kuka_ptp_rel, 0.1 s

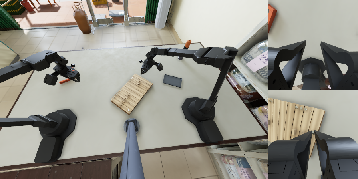R joints 39 23 91 24 59 -38, 386 -117 69, -10 37 -93, 90 -37 -24, 6. L joints 28 -14 120 0 74 -1, 302 342 149, 1 0 -100, -48 -88 -1, 34. Head -6 60. Camera -94 -7 652, 50 -5 -87, -10 -100 0

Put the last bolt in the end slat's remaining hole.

R: PTP_REL {A1 1.49, A2 2.36, A3 -3.90, A4 -1.53, A5 0.85, A6 -6.78}
R: GRIP(1.9)
L: GRIP(33.4)
